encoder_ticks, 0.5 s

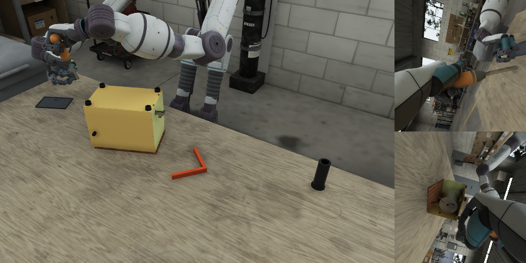R joints 42 38 -21 84 118 -61 -151, 780 -212 197, 79 54 -29, -53 84 11, 0, tips 24 50 133, 28 65 135, 9 55 84. L joints 72 11 -33 74 76 -60 -81, 900 -105 371, 61 -37 -70, 21 93 -31, 0, tips 85 -117 98, 31 -39 87, 7 -40 73. Torso joints 522. Base. Camera 1609 871 856, -71 -39 -58, -48 88 0
2529,2484,1807,2999,3393,1352,325,0,24,50,133,28,65,135,9,55,84,2869,2169,1670,2892,2908,1370,1129,0,85,-117,98,31,-39,87,7,-40,73,522,0,0,2048

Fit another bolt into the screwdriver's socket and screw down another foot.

2529,2484,1806,3001,3392,1352,326,0,25,53,131,29,62,134,9,55,84,2902,2073,1659,2748,2909,1401,1123,0,84,-118,99,32,-40,81,7,-46,69,522,0,0,2048
